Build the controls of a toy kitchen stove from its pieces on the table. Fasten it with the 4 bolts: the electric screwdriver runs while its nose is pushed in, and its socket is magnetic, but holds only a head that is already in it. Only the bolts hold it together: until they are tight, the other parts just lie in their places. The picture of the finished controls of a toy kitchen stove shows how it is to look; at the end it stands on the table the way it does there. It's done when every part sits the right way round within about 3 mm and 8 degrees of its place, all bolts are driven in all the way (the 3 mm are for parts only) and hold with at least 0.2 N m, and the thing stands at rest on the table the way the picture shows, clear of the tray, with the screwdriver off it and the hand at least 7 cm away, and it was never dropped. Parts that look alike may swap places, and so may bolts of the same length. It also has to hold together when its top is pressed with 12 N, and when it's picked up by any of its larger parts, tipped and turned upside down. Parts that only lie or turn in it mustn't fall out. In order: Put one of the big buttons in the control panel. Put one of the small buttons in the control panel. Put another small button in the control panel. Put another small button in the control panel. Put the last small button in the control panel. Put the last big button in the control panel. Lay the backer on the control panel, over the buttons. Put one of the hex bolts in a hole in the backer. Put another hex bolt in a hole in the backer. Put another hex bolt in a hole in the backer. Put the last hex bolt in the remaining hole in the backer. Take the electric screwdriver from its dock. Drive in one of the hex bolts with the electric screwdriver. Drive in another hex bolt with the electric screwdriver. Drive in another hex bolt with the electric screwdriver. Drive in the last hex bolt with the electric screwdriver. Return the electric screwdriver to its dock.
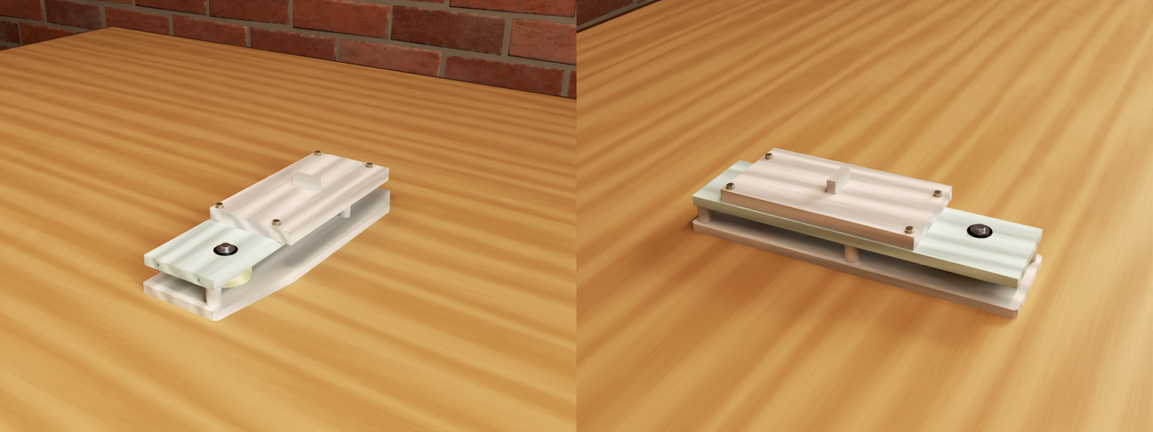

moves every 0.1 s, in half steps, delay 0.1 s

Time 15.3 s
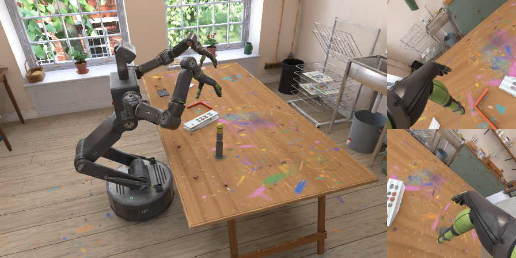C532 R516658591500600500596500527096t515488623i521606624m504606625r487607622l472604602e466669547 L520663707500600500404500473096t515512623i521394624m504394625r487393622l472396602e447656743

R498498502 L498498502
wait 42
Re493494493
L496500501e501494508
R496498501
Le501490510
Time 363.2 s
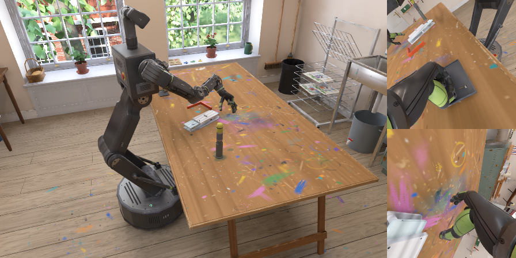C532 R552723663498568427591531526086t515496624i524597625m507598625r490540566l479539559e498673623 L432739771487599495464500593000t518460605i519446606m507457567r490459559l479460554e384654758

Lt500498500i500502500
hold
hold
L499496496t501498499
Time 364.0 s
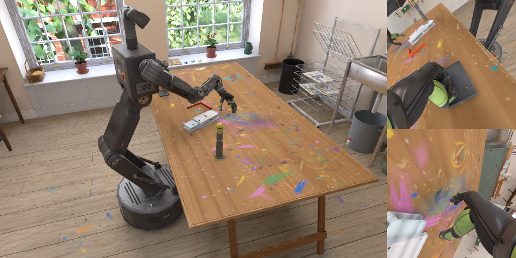C532 R552723663498568427591531526086t515496624i524597625m507598625r490540566l479539559e498673623 L433736770487599495464500593000t518460605i519447607m507456566r490459559l479460554e381661755

L548462444500490500500
L559466431500488500500
L566470424500488500500m500500501
L569474422500488498500
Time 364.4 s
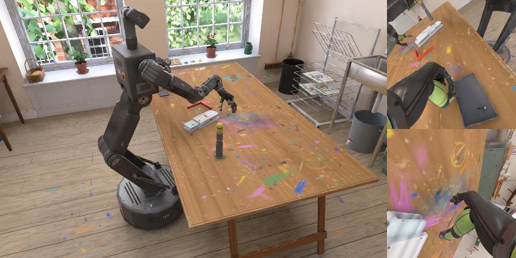C532 R552723663498568427591531526086t515496624i524597625m507598625r490540566l479539559e498673623 L443729760487599494458500591000t518460606i519447607m507456567r490459560l478460555e379660755

L571476423501488496500
L569478420503490492500
L567480420510490485500e513510496
L565482420515490476500
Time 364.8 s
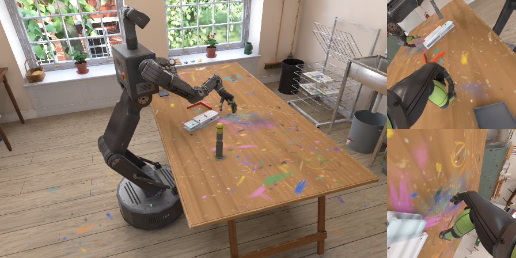C532 R552723663498568427591531526086t515496624i524597625m507598625r490540566l479539559e498673623 L458724744490599495450500587000t518460606i519447607m507456568r490459560l478460555e383663754

L565482418518490470500
L564484416520492468500
L565484418525492465500
L565486418527492463500
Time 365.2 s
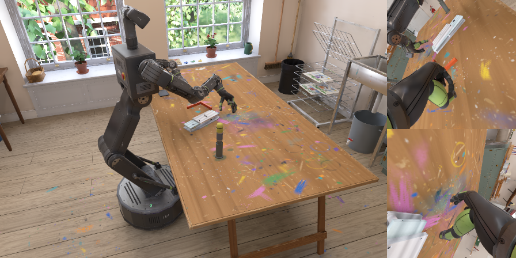C532 R552723663498568427591531526086t515496624i524597625m507598625r490540566l479539559e498673623 L473721727509599508444499583000t518460606i519447607m507456568r490459560l479460555e384666752

L564488414527492461500
L566490414530492459500
L566492416532492460500
L567492418535492460500t500499500
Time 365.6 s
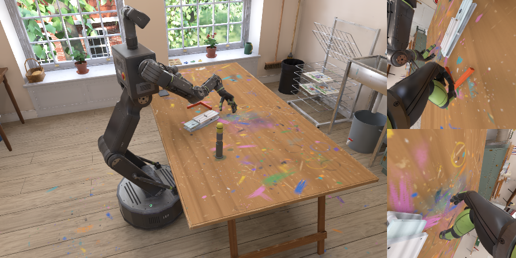C532 R552723663498568427591531526086t515496624i524597625m507598625r490540566l479539559e498673623 L488718710535589528439499579000t518460605i519447607m507456568r490459560l479460555e390676745

L567496416538492459500
L565498418538492459500i500502499
L563502420537492461500
L558506427537492465500
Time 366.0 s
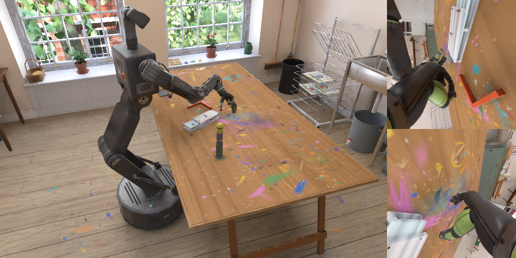C532 R552723663498568427591531526086t515496624i524597625m507598625r490540566l479539559e498673623 L504716693556565551434498575000t518459606i519447607m507456568r490459560l479460555e398692725

L546508440532494470500
L537510452525496477500
L527510463518498484500
L525512467513498490500
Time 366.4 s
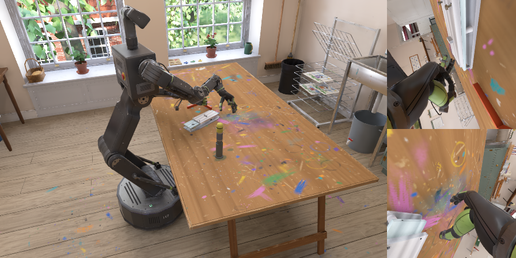C532 R552723663498568427591531526086t515496624i524597625m507598625r490540566l479539559e498673623 L516716681565539565430498571000t518459606i519447607m507456568r490459560l479460555e402700703

L529516463
L529522465502500498500
L519526478
L507522491
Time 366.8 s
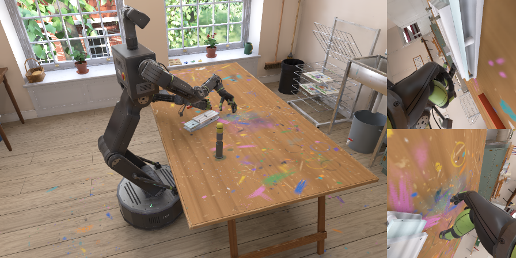C532 R552723663498568427591531526086t515496624i524597625m507598625r490540566l479539559e498673623 L522720673566531568429497570000t518459606i519447607m507456568r490459560l479460555e407701693

L501510496
hold
hold
hold
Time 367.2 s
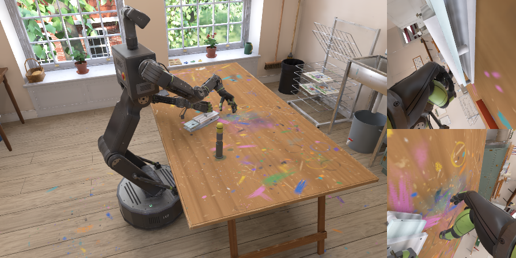C532 R552723663498568427591531526086t515496624i524597625m507598625r490540566l479539559e498673623 L523723672566531568429497570000t518459606i519447607m507456568r490459560l479460555e408701691

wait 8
L497502504i500501500r500500501
L497504508m500500501
L497504506
L498502502l500501501
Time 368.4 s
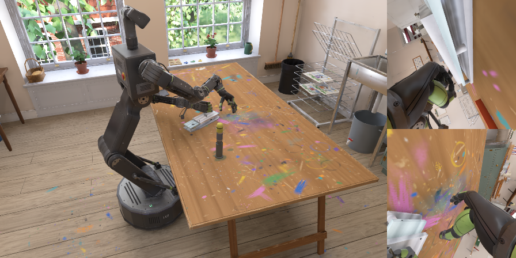C532 R552723663498568427591531526086t515496624i524597625m507598625r490540566l479539559e498673623 L523723673566532568429497571000t518459606i519447608m507456568r490459561l479460555e407701692

Lm500500501
L498500498r500500501
hold
hold
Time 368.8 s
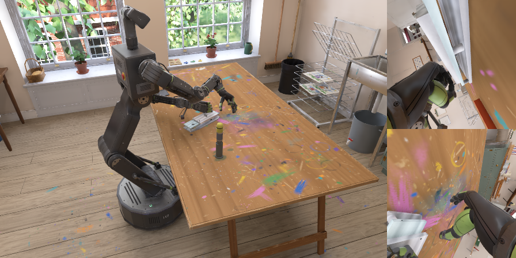C532 R552723663498568427591531526086t515496624i524597625m507598625r490540566l479539559e498673623 L523724673566532568429497570000t518459606i519447608m507456569r490459561l478460556e407701692

Lm500500501e497502492
hold
hold
hold
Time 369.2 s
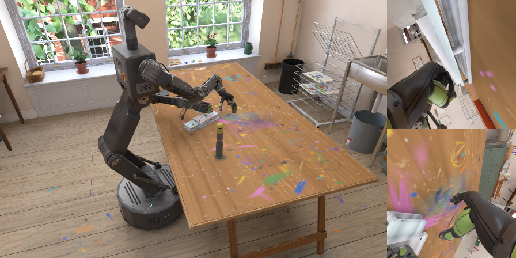C532 R552723663498568427591531526086t515496624i524597625m507598625r490540566l479539559e498673623 L523724673566532568429497571000t518459606i519447608m507456570r490459562l478461556e407701690

hold
hold
hold
Ll501500501
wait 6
L498496500
hold
L496498497
hold
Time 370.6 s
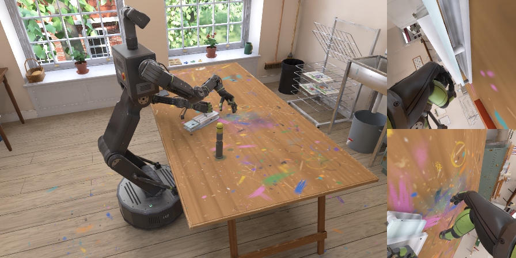C532 R552723663498568427591531526086t515496624i524597625m507598625r490540566l479539559e498673623 L523724673566532568429497570000t518459606i519447608m507456570r490459562l479461556e407701691

L498500498
L498500498
L498500498
hold
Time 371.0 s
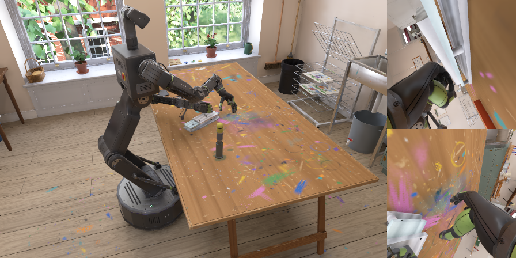C532 R552723663498568427591531526086t515496624i524597625m507598625r490540566l479539559e498673623 L523724672566531568429497570000t518459606i519447608m507456570r490459562l479461556e407701690

L498500500
hold
L498500500
hold
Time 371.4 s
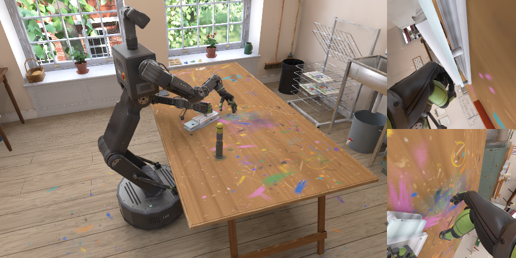C532 R552723663498568427591531526086t515496624i524597625m507598625r490540566l479539559e498673623 L523725672566532568429497571000t518459606i519447608m507456570r490459562l479461557e407701690

L498500500
hold
hold
hold
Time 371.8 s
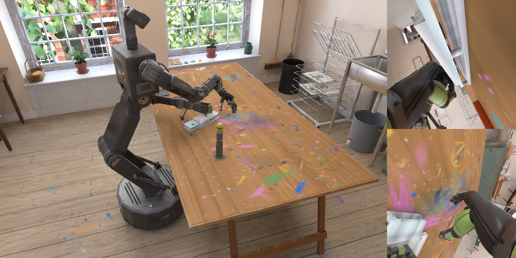C532 R552723663498568427591531526086t515496624i524597625m507598625r490540566l479539559e498673623 L523725672566532568429497571000t518459606i519447608m507456570r490459562l479461557e407701690

hold
Le484504466
hold
hold
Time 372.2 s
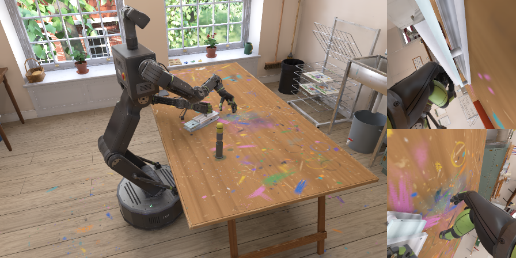C532 R552723663498568427591531526086t515496624i524597625m507598625r490540566l479539559e498673623 L523725672566532568429497571000t518459606i519447608m507456570r490459562l479461557e405702687

L498498502502500498500
hold
hold
hold
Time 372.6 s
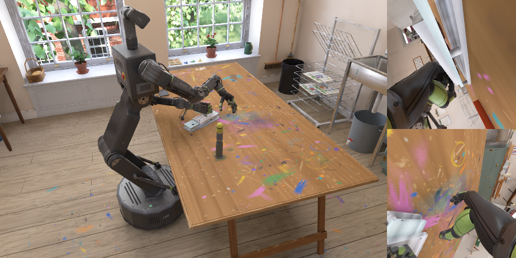C532 R552723663498568427591531526086t515496624i524597625m507598625r490540566l479539559e498673623 L523725672566531568429497570000t518459606i519447608m507456570r490459562l479461557e404702685

hold
hold
hold
hold
